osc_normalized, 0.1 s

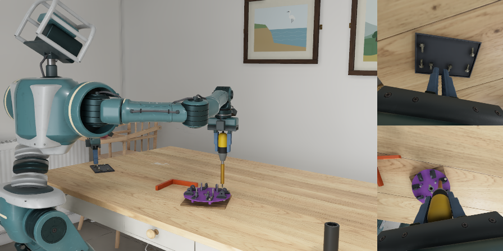R 544 -345 205, 1 1 -100, 41 -91 0, 36. L 504 435 39, -1 -6 -100, -50 -87 6, 9. Base. Camera -783 -1405 543, 72 68 -14, 68 -73 0

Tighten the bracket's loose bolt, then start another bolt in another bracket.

[0.006, 0.001, -0.019, 0.000, 0.000, 0.000, 1.00, -0.002, 0.027, 0.000, 0.018, -0.014, 0.014, 0.83, 0.000, 0.000, 0.000]
